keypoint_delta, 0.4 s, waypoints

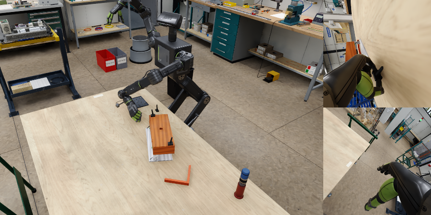R -354 582 2069, 0 100 0, -84 0 -54, 96, tips 15 -12 123, 21 106 124, 4 106 125, -13 107 122, -28 104 102. L -125 1095 1462, 74 67 4, 2 -8 100, 13, tips 17 -26 107, 17 -65 108, 7 -44 63, -10 -41 57, -21 -42 51. Base. Camera 1103, 1 56 83, 100 -2 0

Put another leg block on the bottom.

R501500500 L531473499436551488435549514t500495497i501507497m500500500r499499499l500500500 B500500500
